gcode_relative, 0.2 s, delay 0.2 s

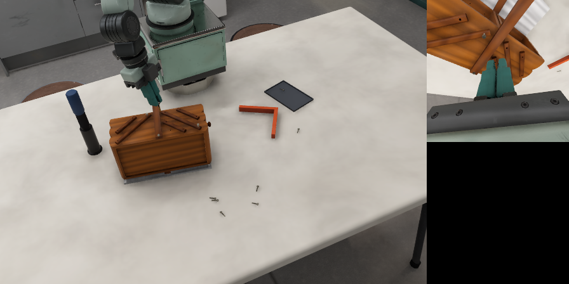R 347 -197 225, 13 17 -98, -55 83 7, 6. Camera 1240 -337 920, -67 22 -70, 39 92 -8

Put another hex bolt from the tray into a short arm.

G91 G1 X-15.7 Y-24.0 Z-10.0 A2.7 B-4.8 C-6.6 S0.2
